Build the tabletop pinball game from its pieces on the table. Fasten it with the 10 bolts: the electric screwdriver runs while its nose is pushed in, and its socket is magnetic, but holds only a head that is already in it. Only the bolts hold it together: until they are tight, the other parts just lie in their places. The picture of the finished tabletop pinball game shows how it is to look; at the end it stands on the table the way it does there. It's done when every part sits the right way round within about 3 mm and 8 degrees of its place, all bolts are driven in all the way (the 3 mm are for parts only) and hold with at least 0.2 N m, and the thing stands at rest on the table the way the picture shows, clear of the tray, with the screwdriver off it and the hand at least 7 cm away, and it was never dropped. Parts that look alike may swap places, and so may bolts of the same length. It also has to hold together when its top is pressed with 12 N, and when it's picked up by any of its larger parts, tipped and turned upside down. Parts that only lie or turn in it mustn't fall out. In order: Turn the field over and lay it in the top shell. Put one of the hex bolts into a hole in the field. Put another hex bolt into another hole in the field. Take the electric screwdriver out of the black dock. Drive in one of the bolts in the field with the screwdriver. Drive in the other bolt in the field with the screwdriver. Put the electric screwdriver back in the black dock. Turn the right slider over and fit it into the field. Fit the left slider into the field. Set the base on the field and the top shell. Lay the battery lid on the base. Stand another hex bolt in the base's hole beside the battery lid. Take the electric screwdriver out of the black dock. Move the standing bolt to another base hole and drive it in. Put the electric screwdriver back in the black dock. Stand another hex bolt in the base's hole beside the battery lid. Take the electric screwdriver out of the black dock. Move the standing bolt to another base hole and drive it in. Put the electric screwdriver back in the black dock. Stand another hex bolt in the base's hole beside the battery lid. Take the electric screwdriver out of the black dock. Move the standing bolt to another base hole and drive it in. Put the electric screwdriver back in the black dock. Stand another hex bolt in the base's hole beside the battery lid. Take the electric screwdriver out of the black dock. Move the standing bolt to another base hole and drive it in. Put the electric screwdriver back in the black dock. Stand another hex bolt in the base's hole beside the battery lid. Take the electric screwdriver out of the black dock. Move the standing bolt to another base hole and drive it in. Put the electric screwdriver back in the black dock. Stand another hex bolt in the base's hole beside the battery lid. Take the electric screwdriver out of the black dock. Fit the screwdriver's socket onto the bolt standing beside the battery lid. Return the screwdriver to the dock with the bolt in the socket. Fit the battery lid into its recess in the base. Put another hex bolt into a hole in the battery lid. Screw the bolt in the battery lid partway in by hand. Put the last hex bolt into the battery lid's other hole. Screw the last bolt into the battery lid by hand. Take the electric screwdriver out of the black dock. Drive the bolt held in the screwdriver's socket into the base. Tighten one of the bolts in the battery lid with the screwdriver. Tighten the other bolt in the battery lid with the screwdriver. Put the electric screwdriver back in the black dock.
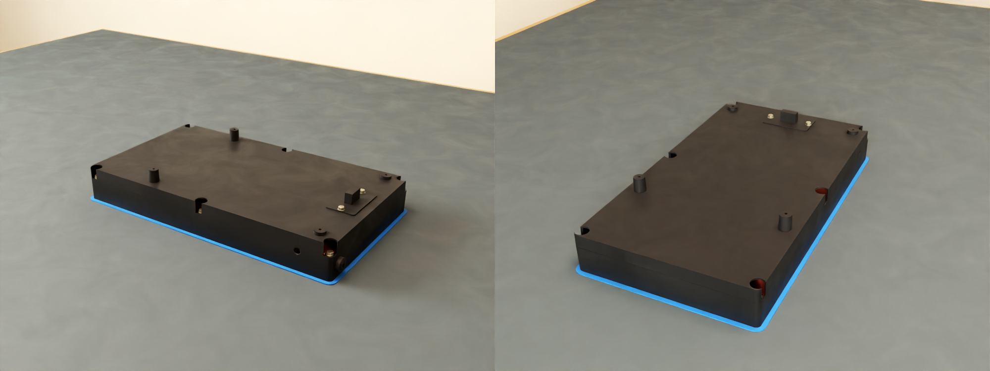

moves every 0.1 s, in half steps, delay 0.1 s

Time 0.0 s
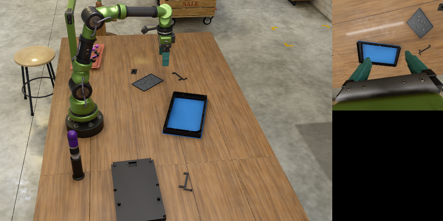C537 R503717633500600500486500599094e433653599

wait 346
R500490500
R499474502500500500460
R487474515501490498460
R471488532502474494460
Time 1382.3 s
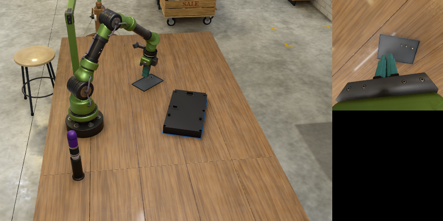C537 R480764674481598510535497594006e448664621

R516484470506446521500
R517490466501446521500
R517494466499446523500
R517496466499446523500
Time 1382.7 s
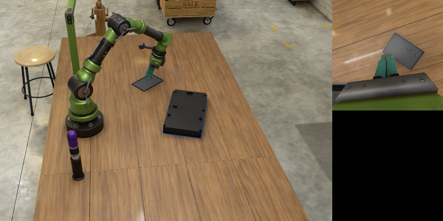C537 R484761667463593502495496600006e457669618

R518496464497446522500
R518496464493446521500
R521498463491448520500
R521498463489448520500
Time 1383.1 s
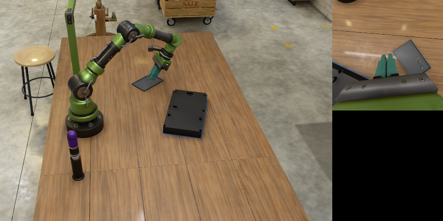C537 R488760659451585481456494590006e466678621

R523498461488446517500
R523498461486446517500
R525498462482448515500
R527496462481448513500
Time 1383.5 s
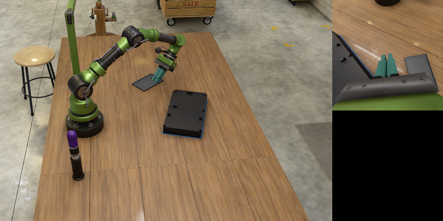C537 R493759651453575454426493566006e469686627

R529496463482446511500
R531496464480446510500
R531496464479448508500
R531496464477448505500
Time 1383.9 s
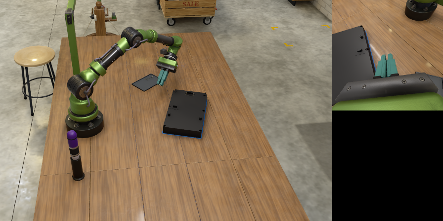C537 R500758643470563428406493533006e467689634

R535498465479448501500
R534500467479448500500
R536500467478448497500e489482496
R535502469478448495500
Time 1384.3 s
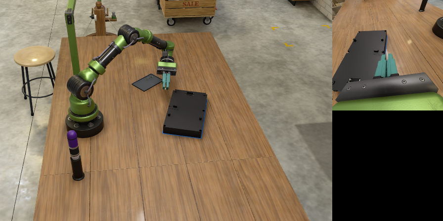C537 R507758635501549413400494496006e463687636

R535502471479450493500
R531502476482450492500
R530504480484454491500
R526506483488462492500
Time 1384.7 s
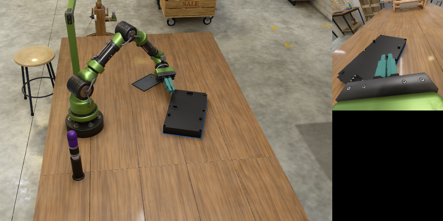C537 R515758629537534414409495459006e461683635

R521512488492472493500
R513520492494480494500
R508524496
R503522499
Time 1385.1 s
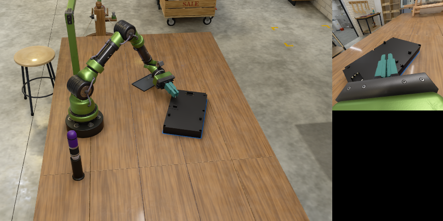C537 R519761626558525423421496439006e460682635

R500512500500500500500
R500504500
hold
hold
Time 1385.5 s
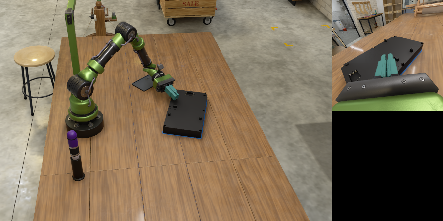C537 R520764626559524423422496438006e461684636

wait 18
R500506500
R500512500
R500516500
R500516500
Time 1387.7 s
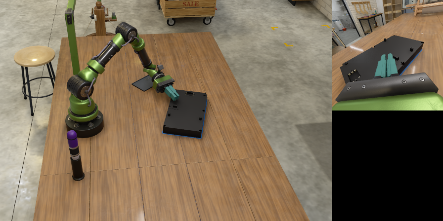C537 R520765626559524423421496438006e462685636

R500512500
R499508497
hold
R500504500
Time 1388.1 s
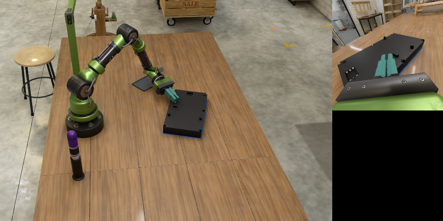C537 R520768626559524423422496438006e462687637

hold
hold
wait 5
R500504500500500500514
hold
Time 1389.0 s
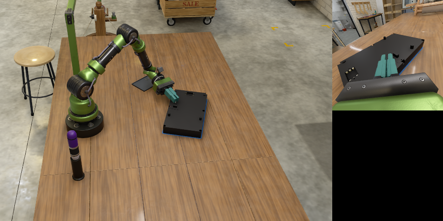C537 R520768626559524423421496438006e462687637

hold
hold
R500498500504500506500e506490483
R501496498517498518500
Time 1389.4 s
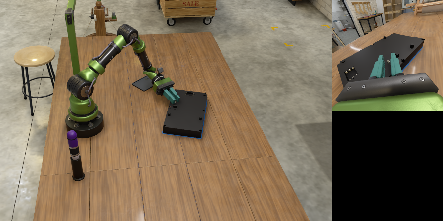C537 R520769626559524423421496438020e463688637

R501494498531498529500
R500498500538500533500
R497502501538500533500
R497504503538500533500
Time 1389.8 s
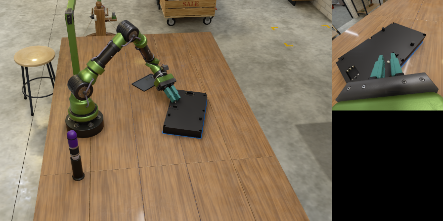C537 R520768626551553432423493436020e464678625

R497504503538500531500
R499502504540500532500
R497504503541500530500
R496504505539502529500
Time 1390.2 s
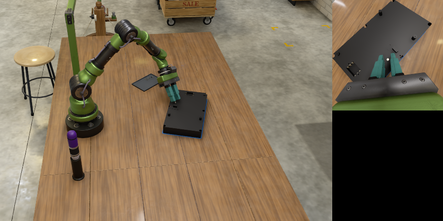C537 R519769626535581453425494434020e464671610

R496506507539502529500e510498432
R496506507541502528500
R496506505541504528500
R498506506539504528500
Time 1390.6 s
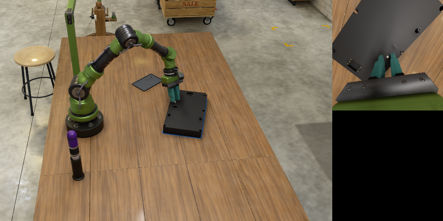C537 R518770628515597479425497434020e466669595

R499504504537504522500
R499502502523502514500
hold
hold
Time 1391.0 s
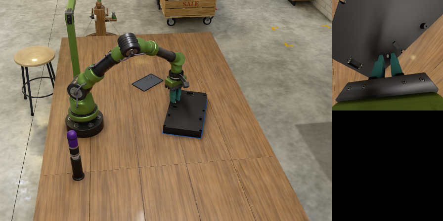C537 R518770629501600500424501435020e468672583

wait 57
R500500500500500500496
R497500501
R494500500
R496500501500500500506
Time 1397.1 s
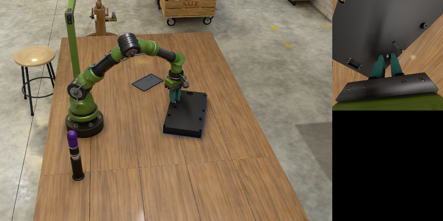C537 R517770629500600500424500435020e469673583

hold
R500500500500500500484
hold
hold
hold
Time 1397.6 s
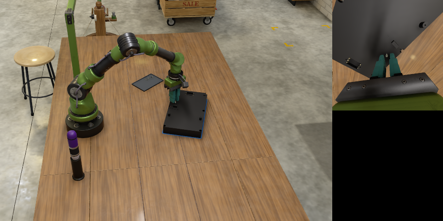C537 R517770629500600500424500435009e468672583

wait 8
R498498499
R495492496
R490488491
R483490482
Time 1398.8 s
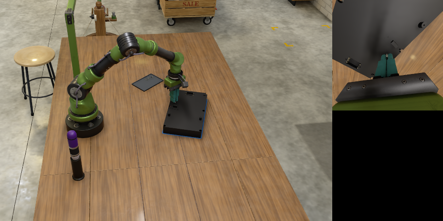C537 R516770628501600500424500435006e467672583

R478494476
R479496474
R481498475
R487502483
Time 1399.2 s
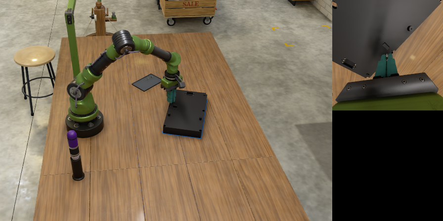C537 R512768624501600500424500436006e463668581

R492506491
R497506495
hold
hold
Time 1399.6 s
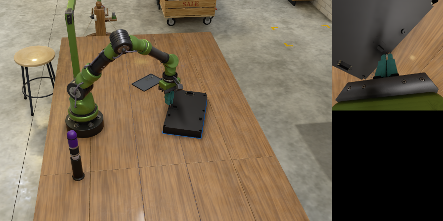C537 R510769621501600500424500435006e461667579

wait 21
R502502501
R503504499
R503508499
R502510501
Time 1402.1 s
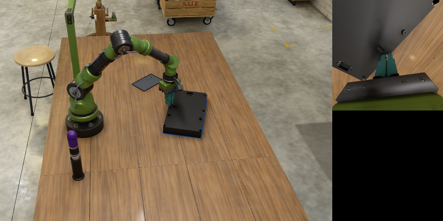C537 R511770621500600500424500436006e462668579

hold
hold
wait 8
R500502500
R500504500
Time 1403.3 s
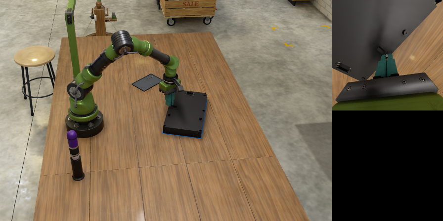C537 R511771621501600500424500435006e463668579

R500504500
R500504500
hold
hold
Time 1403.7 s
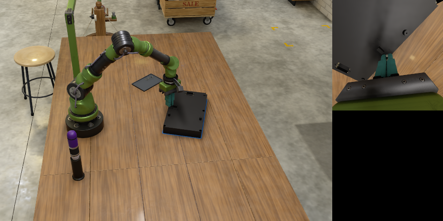C537 R511771621501600500424500435006e463668579

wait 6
R500500500500500500514
R500500500500500500507
hold
hold
hold
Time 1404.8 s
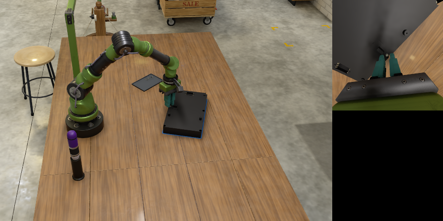C537 R511772621500600500424500435020e463669579

hold
hold
hold
R500498500
R500496500
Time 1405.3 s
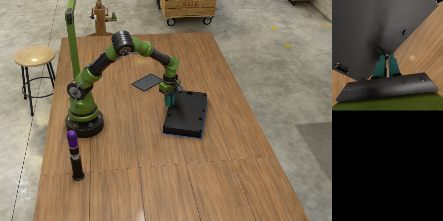C537 R511772621500600500424500435013e463669579

R500492500500500500505
R500486500
R500482500
R500480500
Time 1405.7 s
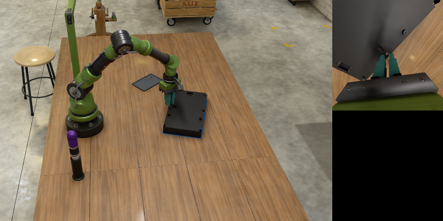C537 R511769621500600500424500436017e462668579

R500480500
R500488500
R500496500
hold
